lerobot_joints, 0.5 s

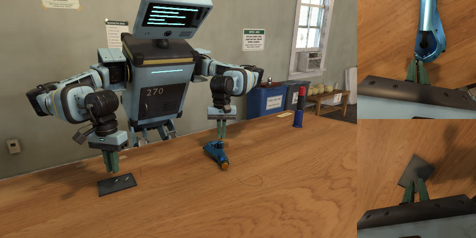R joints 95 60 -65 99 77 -93 85, 518 -369 819, 1 0 -100, -75 -66 -1, 12. L joints 110 25 -86 99 -100 92 34, 498 79 823, 0 1 -100, -64 -77 -1, 6. Torso joints 356. Base. Camera 1115 -438 1143, -85 44 -29, 47 88 -5
{"right_j1.pos": 94.6, "right_j2.pos": 59.8, "right_j3.pos": -65.4, "right_j4.pos": 98.8, "right_j5.pos": 77.4, "right_j6.pos": -93.1, "right_j7.pos": 84.5, "right_grip.pos": 11, "left_j1.pos": 109.6, "left_j2.pos": 24.7, "left_j3.pos": -85.6, "left_j4.pos": 98.9, "left_j5.pos": -100.2, "left_j6.pos": 91.7, "left_j7.pos": 33.8, "left_grip.pos": 5, "t1.pos": 356.3, "forward.pos": 0.0, "left.pos": 0.0, "turn_left.pos": 0.0}

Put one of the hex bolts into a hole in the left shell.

{"right_j1.pos": 94.6, "right_j2.pos": 59.8, "right_j3.pos": -65.4, "right_j4.pos": 98.8, "right_j5.pos": 77.4, "right_j6.pos": -93.1, "right_j7.pos": 84.5, "right_grip.pos": 11, "left_j1.pos": 109.4, "left_j2.pos": 24.8, "left_j3.pos": -85.8, "left_j4.pos": 99.0, "left_j5.pos": -100.4, "left_j6.pos": 91.5, "left_j7.pos": 33.8, "left_grip.pos": 0, "t1.pos": 356.3, "forward.pos": 0.0, "left.pos": -0.1, "turn_left.pos": 0.0}
